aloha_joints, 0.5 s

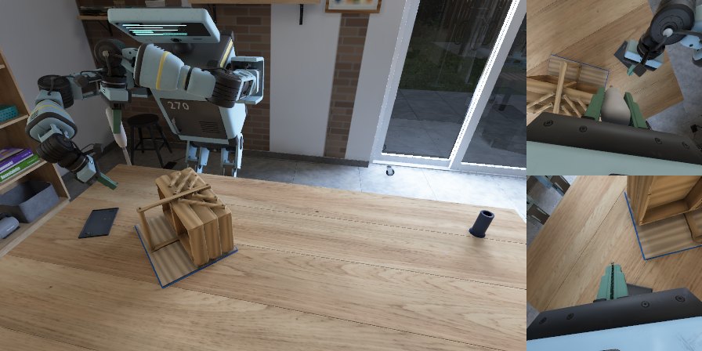R joints 116 29 -110 73 -49 76 79, 521 -129 898, -37 38 -85, 72 70 0, 2. L joints 122 6 -72 79 87 -99 33, 526 -41 1127, 17 -15 -97, -65 -76 0, 33. Torso joints 429. Base. Camera 1211 565 1468, -82 -18 -54, -21 98 0
[2.138, 0.111, -1.252, 1.381, 1.526, -1.724, 0.568, 0.30, 2.033, 0.502, -1.928, 1.280, -0.853, 1.319, 1.383, 0.02, 0.429, 0.000, 0.000, 0.000]

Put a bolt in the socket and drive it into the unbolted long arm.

[2.139, 0.110, -1.251, 1.381, 1.527, -1.726, 0.569, 0.00, 1.930, 0.576, -1.820, 1.271, -0.642, 1.264, 1.452, 0.04, 0.429, 0.000, 0.000, 0.000]
